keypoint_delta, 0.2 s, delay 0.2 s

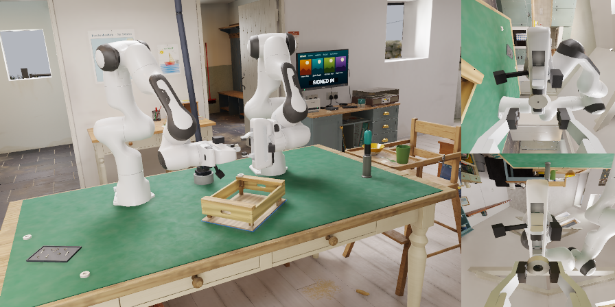R -9 370 1403, 91 1 41, -41 0 91, 27. L 31 370 1418, -91 0 -41, 0 -100 0, 48. Camera 650, -2 27 96, 100 6 0

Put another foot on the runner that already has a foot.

R533486524476580522495588470 L567478538492539496513537505
